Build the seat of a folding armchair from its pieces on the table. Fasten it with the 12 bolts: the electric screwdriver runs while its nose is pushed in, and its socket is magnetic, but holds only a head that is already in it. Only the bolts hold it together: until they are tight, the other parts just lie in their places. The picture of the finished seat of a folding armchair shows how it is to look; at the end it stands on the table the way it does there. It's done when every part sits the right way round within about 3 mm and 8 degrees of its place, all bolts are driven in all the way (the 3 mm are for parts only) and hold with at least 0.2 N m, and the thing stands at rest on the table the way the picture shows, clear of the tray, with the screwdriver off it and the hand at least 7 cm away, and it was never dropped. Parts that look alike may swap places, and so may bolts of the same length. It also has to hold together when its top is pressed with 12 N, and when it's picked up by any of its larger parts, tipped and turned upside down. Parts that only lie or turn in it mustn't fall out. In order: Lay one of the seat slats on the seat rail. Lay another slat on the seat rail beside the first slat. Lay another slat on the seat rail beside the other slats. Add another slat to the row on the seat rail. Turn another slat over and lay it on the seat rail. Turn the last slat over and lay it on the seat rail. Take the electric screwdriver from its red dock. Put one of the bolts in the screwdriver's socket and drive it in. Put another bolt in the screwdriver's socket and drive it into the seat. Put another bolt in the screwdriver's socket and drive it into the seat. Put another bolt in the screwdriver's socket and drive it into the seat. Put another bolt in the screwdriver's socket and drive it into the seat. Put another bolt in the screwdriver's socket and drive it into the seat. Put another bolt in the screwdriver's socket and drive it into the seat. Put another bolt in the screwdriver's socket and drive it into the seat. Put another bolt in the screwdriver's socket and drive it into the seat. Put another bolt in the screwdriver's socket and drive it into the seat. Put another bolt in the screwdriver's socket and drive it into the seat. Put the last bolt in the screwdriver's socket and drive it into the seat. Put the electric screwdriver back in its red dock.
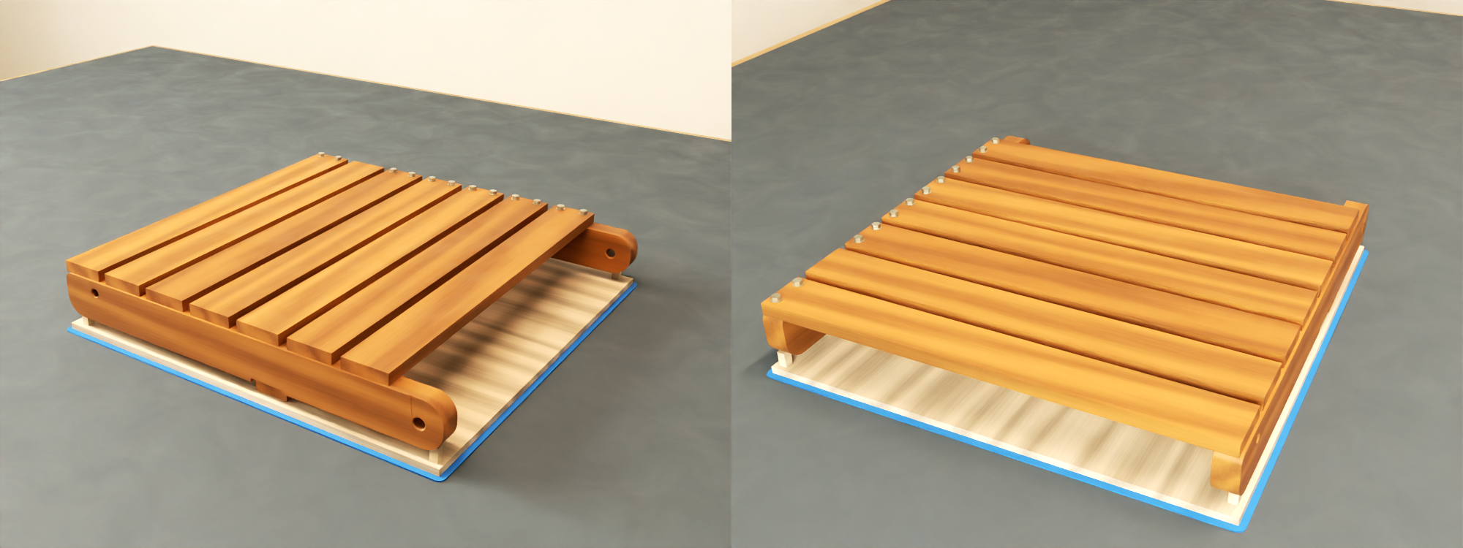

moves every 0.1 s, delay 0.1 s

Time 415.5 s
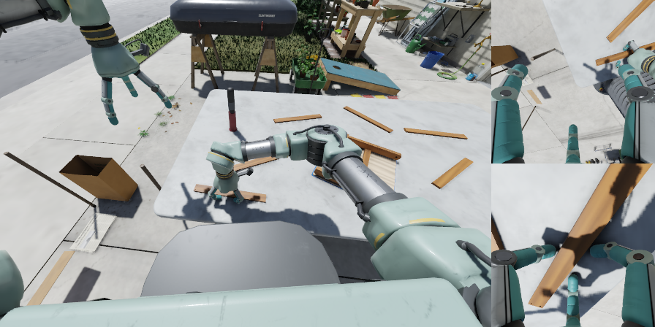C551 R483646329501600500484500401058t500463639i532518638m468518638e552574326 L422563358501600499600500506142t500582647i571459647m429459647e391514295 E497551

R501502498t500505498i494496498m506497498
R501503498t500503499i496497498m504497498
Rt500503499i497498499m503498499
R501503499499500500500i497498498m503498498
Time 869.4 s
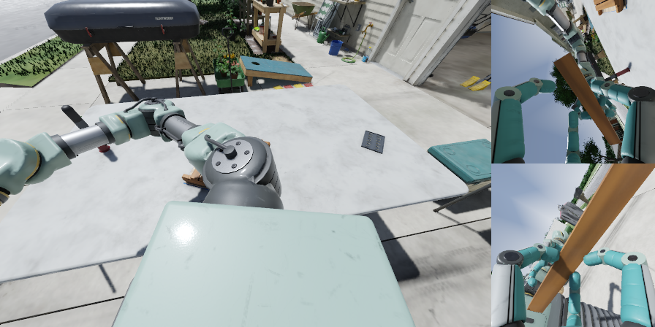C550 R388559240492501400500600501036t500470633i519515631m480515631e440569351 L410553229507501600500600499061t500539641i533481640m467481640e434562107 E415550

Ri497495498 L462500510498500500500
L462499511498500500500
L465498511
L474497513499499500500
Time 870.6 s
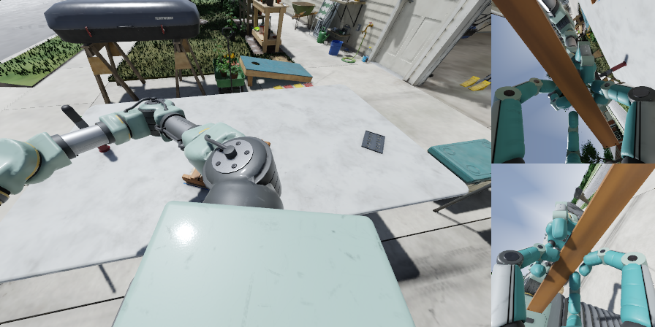C550 R388559240492501400500600501036t500470633i519515631m480515631e440569351 L389554241507504600501600496061t500539641i533481640m467481640e420560122 E415550

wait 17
Rm503495498
Lt500500499i500500499m501500499
hold
L501499499t500499499
Ri497494497 L500499499t500497498i499500500m501501500
Lt500496499i495503499m505503499
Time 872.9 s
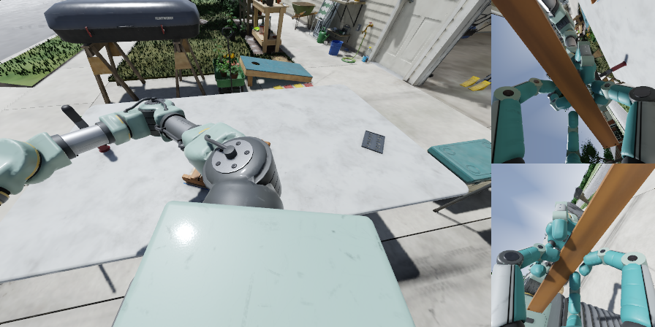C550 R388559240492501400500600501036t500470633i519515631m480515631e440569351 L389554241507504600501600495060t500538640i533481640m468481639e420560122 E415550

Lt500494498i491505497m508505497
Ri497495498 Lt500494499i491505497m509505497
Lt500496498i494504497m506503497
Lt500497498
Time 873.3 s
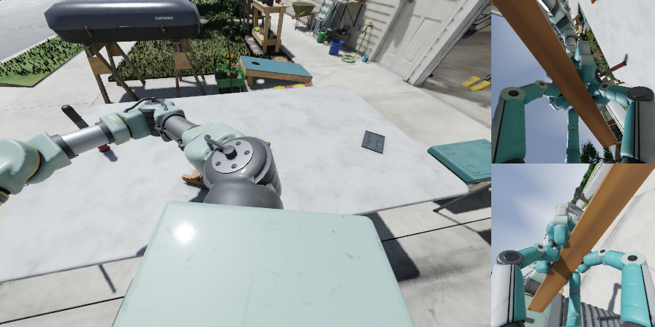C550 R388559240492501400500600501036t500470633i519515631m481515631e440569351 L388554241507504600501600496044t500532638i525486637m475486637e420560122 E415550

Lt500496498i498501498m502502498
Lt500494496i494504493m505504494
Lt500497498i498502497m502502497
Lt500500499i502500502m499499502
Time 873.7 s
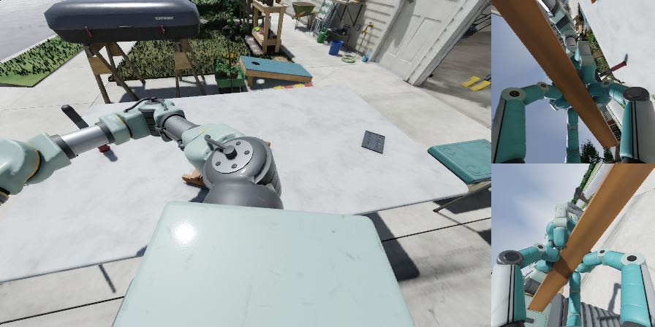C550 R389559240492501400500600501035t500470633i518515631m481515631e440569351 L388554241507504600501600496039t500532637i521487633m479487633e420560122 E415550

Ri499495498 Lt500503504i505498504m496498503
Lt500502504m496498502
Ri498495498 Lt500503504
Lt500501501i506497500m494498500
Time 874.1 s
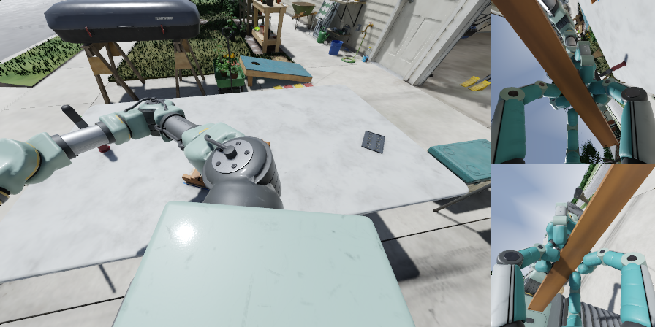C550 R388559240492501400500600501035t500471633i518515631m481515631e440569351 L388554241507504600501600496046t500535640i525485637m475485636e420560122 E415550

Lt500485492i498502496m502503497
Li494504496m506504497
Lt500490493i493504497m508504497
Lt500499496i504499500m506505498
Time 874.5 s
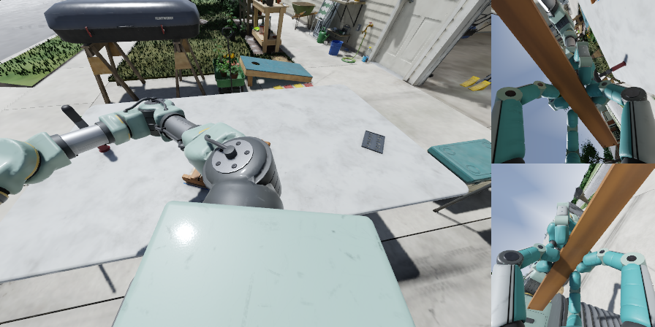C550 R388559240492501400500600500035t500470633i518515631m482514631e440569351 L388554241507504600501600495042t500529637i524484634m476484634e420560122 E415550

Lt500505498i506499501m505505499
Lt500501498i496504497m502504498
L502498499499500500500t500497498i490506495m504504496
L502499500t500493497i487507494m506504495
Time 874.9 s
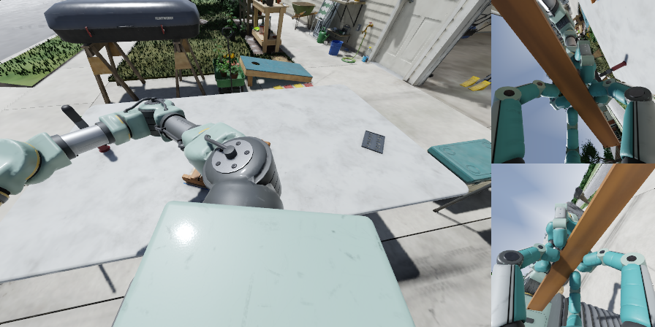C550 R389559240492501400500600501035t500471633i518515631m481515631e440569351 L388554241507504600501600496041t500534635i524486633m480487633e420560122 E415550

Lt500494498i492505496m506504496
Lt500493496m505505498
Rm502495497 Li497505499
Lt500493496m502505499
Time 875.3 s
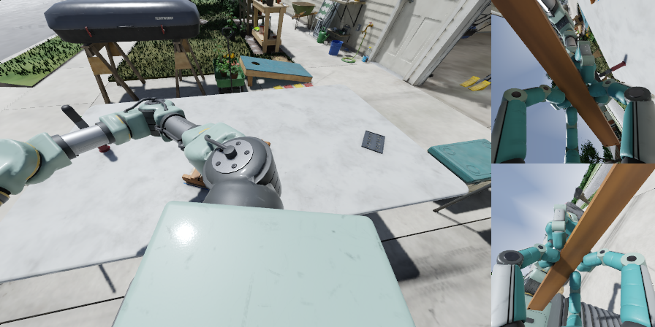C550 R389559240492501400500600501035t500471633i518515631m481515632e440569351 L388554241506505600501600495033t500533634i516488630m484488631e420559122 E415550

hold
Rt500506498i499494497 Li497504498m503504498
hold
hold
hold
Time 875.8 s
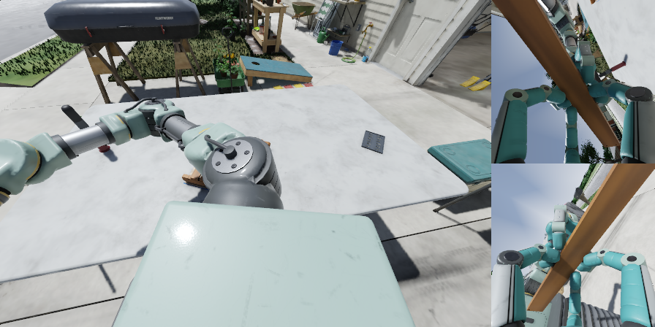C550 R389559240492500400500600500035t500471632i518515631m481515631e440569351 L389554241507505600501600495032t500533634i516488631m485488631e419559122 E415550

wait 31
Ri498496498m502496498
Rt500504499i501497499m500497499
Rt500499500i507501501m494500501
Rt500497500i509502501m492502501
Rt500496500i509501501m491501501
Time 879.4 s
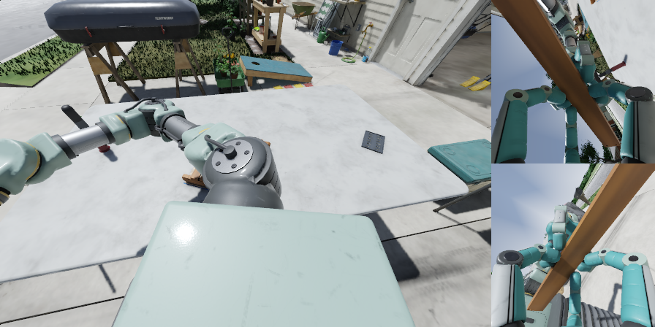C550 R388559240492500400500600500039t500471632i521516632m479516632e440569351 L389554241507505600501600495032t500532634i515488630m485488631e420559122 E415550

Rt500497501i507499501m493500501
Rt500496503i504500503m496500503
R502499501t500496503
R502499502t500494505i503502505m498502504
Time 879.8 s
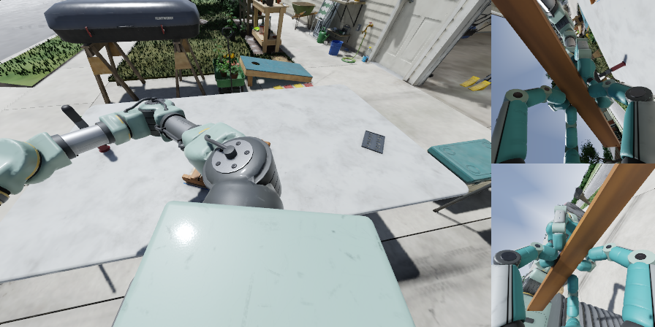C550 R388559240492501400500600501052t500466634i529517634m471517634e440569351 L389554241507505600501600495032t500532633i515488631m485488631e420559122 E415550

R502499503t500498503i502501503
R502498504i502501503m498501503
R502497507
R502497510t500499502i501501502m498501502
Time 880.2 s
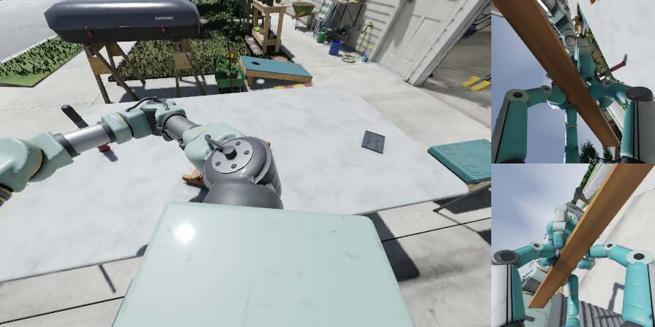C550 R389559242492501400500600501058t500463638i532518638m468518638e441569351 L389554241507505600501600495032t500532633i515488631m485488631e420559122 E415550

R502497515
R503498519
R503498522
R503498519
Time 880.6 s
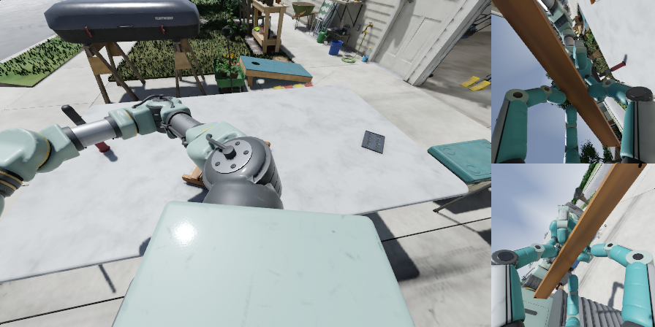C550 R389559248492501400500600501060t500462640i533519640m467519639e444569354 L389554241507505600501600495032t500532633i515488631m485488631e420559122 E415550

R502498512
hold
hold
hold
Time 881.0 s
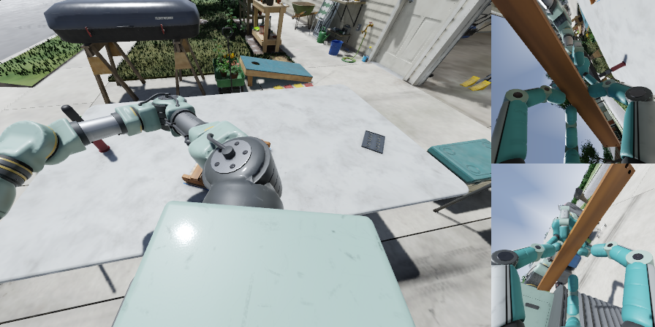C550 R389558252492501400500600501060t500462640i533519640m467519639e447569356 L389554241507505600501600495032t500532633i515488631m485488631e419559122 E415550

hold
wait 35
B500501496
B499502486
B497504473
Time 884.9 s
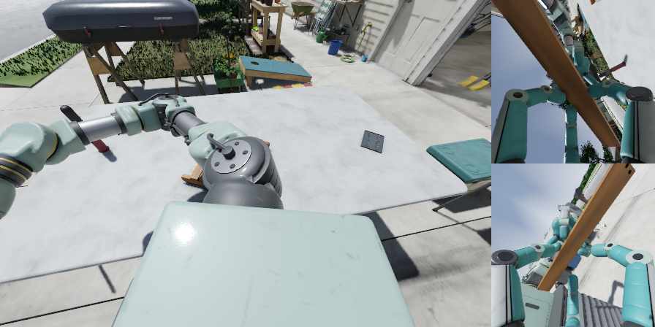C550 R389558252492501400500600501060t500462640i533519640m467519639e446569356 L389554241507505600501600495032t500532633i515488631m485488631e420559122 E415550

B496506461
B495508450
B495509440
B494510432
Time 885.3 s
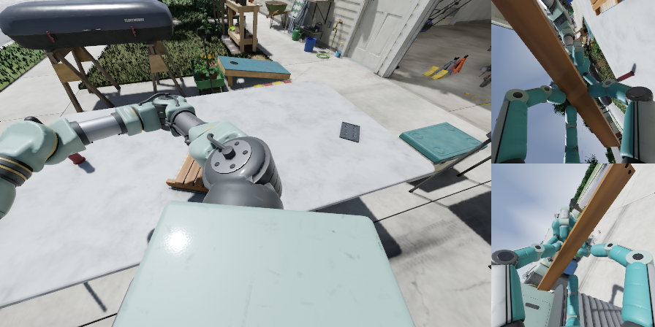C550 R390558252492501400500600501060t500462640i533519640m467519639e444569355 L389554241507505600501600495032t500532633i515488631m485488631e422559121 E415550

B493511427
B493512424
B494512423
B494512425
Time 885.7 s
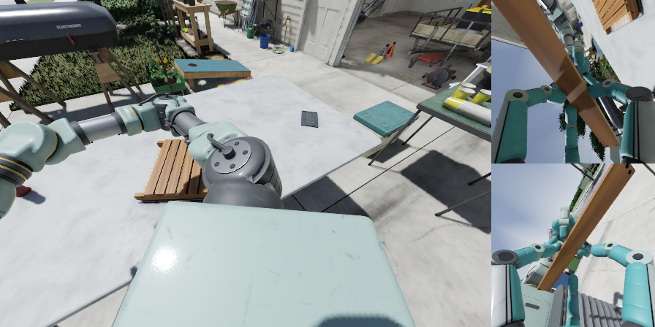C550 R389558252492501400500600500060t500462640i533519640m467519639e443569355 L389554241507505600501600495031t500532633i515488631m485488631e422559120 E415550

B493511429
B494510434
B495508442
B496507452
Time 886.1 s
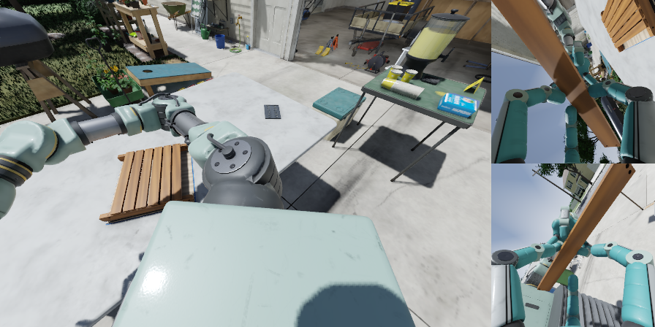C550 R389558252492501400500600501060t500462640i533519640m467519639e447569356 L388554241507505600501600495031t500532633i515488631m485488631e419559122 E415550

B496506464
B498504476
B499501488
B501500492
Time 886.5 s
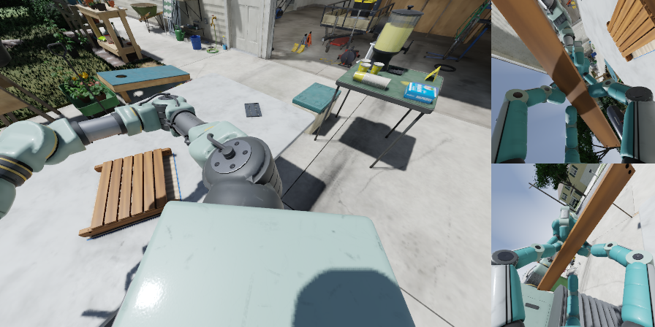C550 R389558252492501400500600501060t500462640i533519640m467519639e446569356 L388554241507505600501600495031t500532633i515488631m485488631e419559122 E415550

B503499485
B507497472
B510496459
L500499502 B512495448
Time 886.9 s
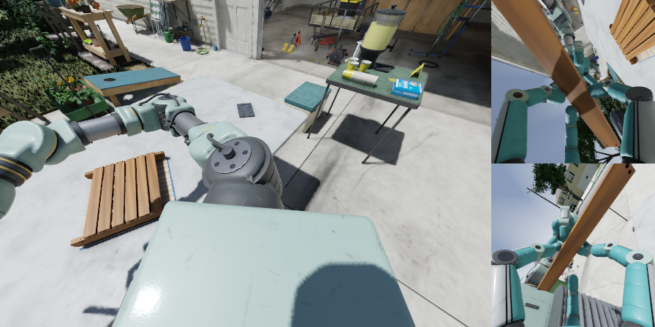C550 R389558252492501400500600501060t500462640i533519640m467519639e445569356 L388554241506505600501600495031t500532633i515488631m485488631e421559121 E415550

B514494439
B516494432
B517493427
B517493424
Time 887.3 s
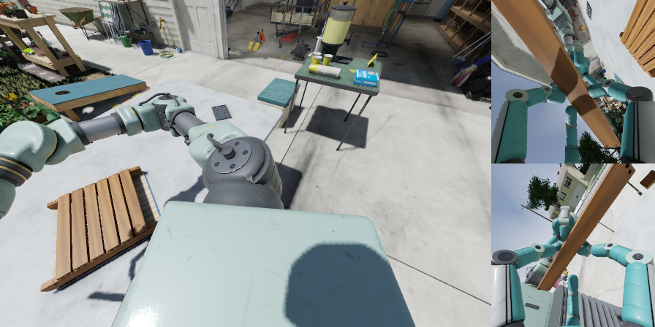C550 R389559252492501400500600501060t500462640i533519640m467519639e444569354 L388554241507505600501600495031t500532633i515488631m485488631e423559119 E415550

B517493424
B517493426
B516493431
B514494438
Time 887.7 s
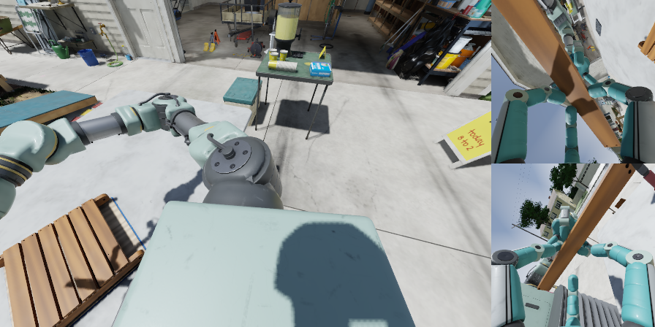C550 R390558252492501400500600501060t500462640i533519640m467519639e444569354 L389554241507505600501600495031t500532633i515488631m485488631e423559119 E415550

B512495447
B510496458
B507497471
B504499484
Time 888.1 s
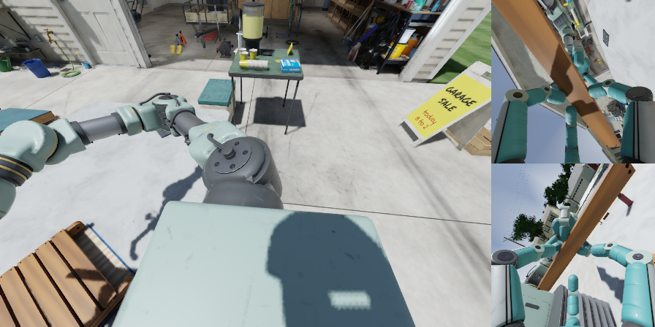C550 R390558252492500400500600500060t500462640i533519640m467519639e446569355 L389554241507505600501600495031t500532633i515488631m485488631e421559120 E415550

hold
hold
hold
hold
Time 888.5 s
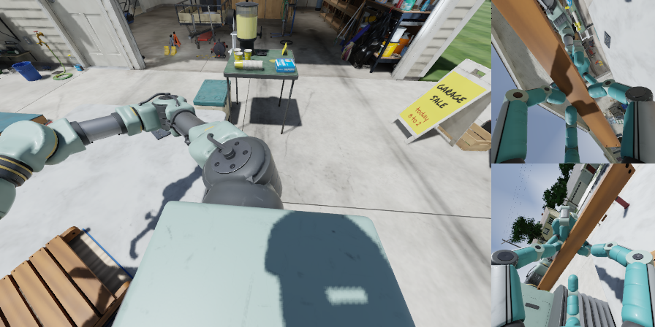C550 R390558252492501400500600501060t500462640i533519640m467519639e447569357 L389554241507505600501600495031t500532633i515488631m485488631e420559122 E415550

hold
hold
hold
hold
hold
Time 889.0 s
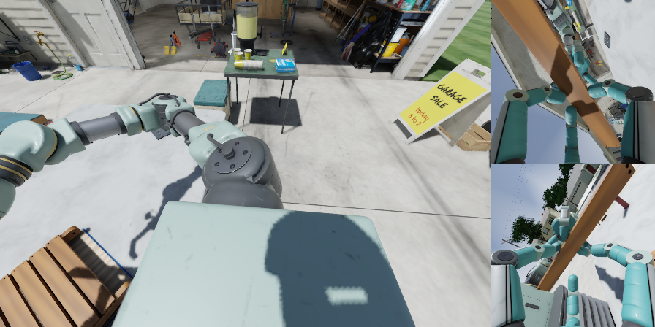C550 R389558252492501400500600501060t500462640i533519640m467519639e447569356 L388554241507505600501600495031t500532633i515488631m485488631e420559122 E415550

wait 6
E501500
E513500
E536500
E567500
E598500
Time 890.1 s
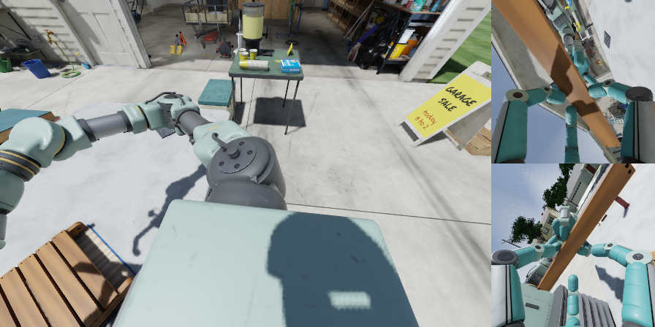C550 R391558258487501401500600501060t500462640i533519640m467519639e453569359 L389554246512505599500600495031t500532633i515488631m485488631e414559126 E418550

E625500
E645500
E656500
E657500
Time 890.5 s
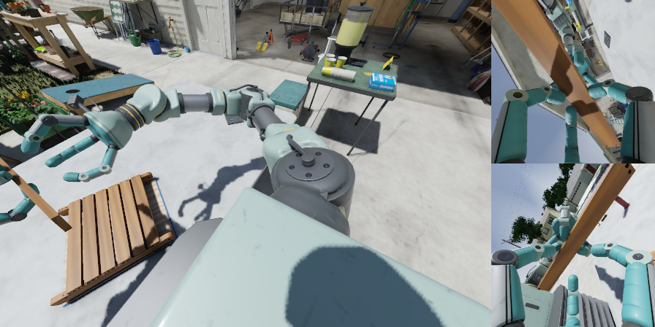C550 R416558305442501418501600500060t500462640i533519640m467519639e518569366 L409554296556505582498600495031t500532633i515488631m485488631e375559178 E445550

E649500
E631500
E606500
E573500
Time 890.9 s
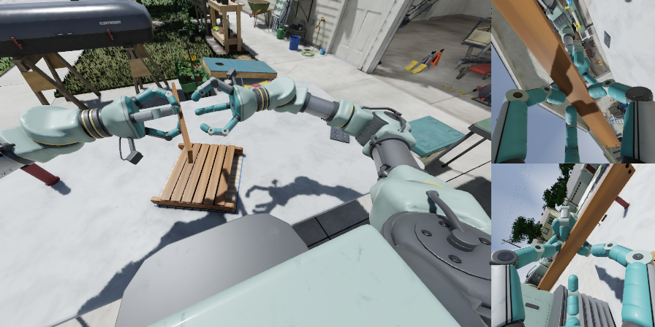C551 R478558341405501470501600500060t500462640i533519640m467519639e596569327 L468554338595505531495600497031t500532633i515488631m485488631e369559265 E483550

hold
hold
hold
hold
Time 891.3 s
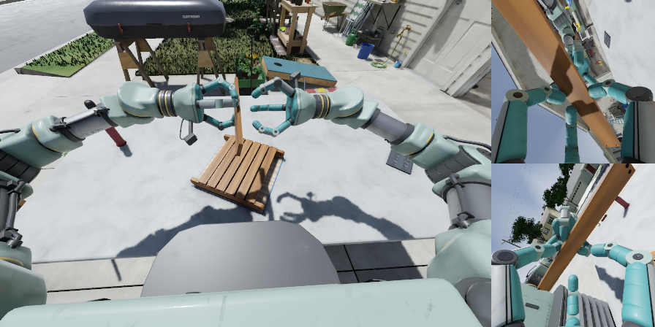C551 R506558343400501495501600500060t500462640i533519640m467519639e617569301 L495554343600505507495600499031t500532633i515488631m485488631e381559296 E497550

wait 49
R501499498500500499500 L499501499500500501500
R506500498500500496500 L495506500501501504500
R514502498500500492500 L489514502502502509500
R524506497501500486500 L483526504504503516500
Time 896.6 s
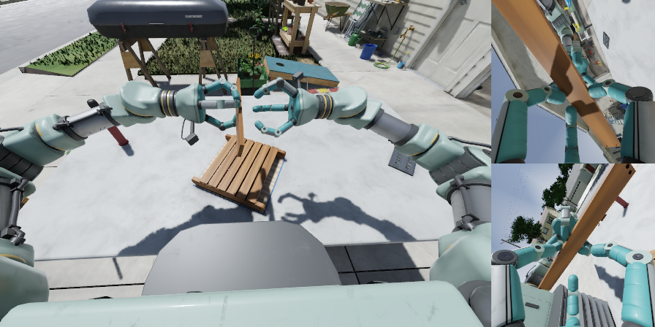C551 R508559343400502495502600500060t500462640i533519640m467519639e618568300 L495555343600507506493600499031t500532633i515488631m485488631e382558297 E498550

R531507497501500480500 L479536506505504522500
R535507496501500476500 L476541506506505525500
R537506496501500475500 L475541506506506526500
R538506496501500475500 L474541507505506527500
